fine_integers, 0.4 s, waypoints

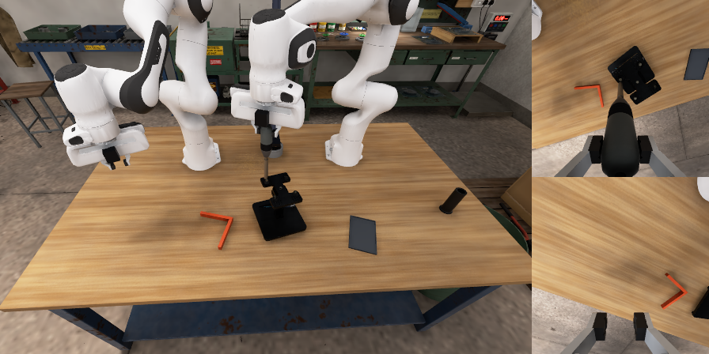R 399 -521 280, 0 -1 -100, -42 91 -1, 28. L 402 -64 391, 0 0 -100, 37 93 0, 36. Camera 991 -105 770, -72 5 -69, 6 100 1
39910,-52130,27951,6838,-30661,163,2791,40239,-6389,39052,5877,30857,28,3577

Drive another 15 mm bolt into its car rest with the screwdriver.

39879,-52186,27972,6927,-30713,115,2791,40050,-6179,38852,5875,30856,30,0
